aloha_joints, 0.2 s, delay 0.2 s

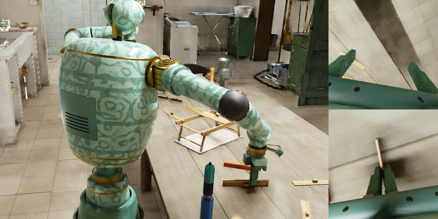R joints 104 111 -131 109 -124 67 35, 224 -555 785, 0 0 -100, -77 -64 0, 7. L joints 109 52 -89 100 139 -121 89, 495 279 1057, 0 0 -100, 0 100 0, 110. Torso joints 306. Base. Camera -985 -934 1507, 78 52 -34, 56 -83 2
[1.900, 0.916, -1.562, 1.744, 2.427, -2.104, 1.559, 1.00, 1.817, 1.930, -2.292, 1.900, -2.163, 1.171, 0.616, 0.07, 0.306, 0.000, 0.000, 0.000]

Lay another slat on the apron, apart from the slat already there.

[1.891, 0.915, -1.561, 1.744, 2.419, -2.098, 1.554, 1.00, 1.805, 1.934, -2.269, 1.904, -2.160, 1.187, 0.607, 0.08, 0.308, 0.000, 0.000, 0.000]
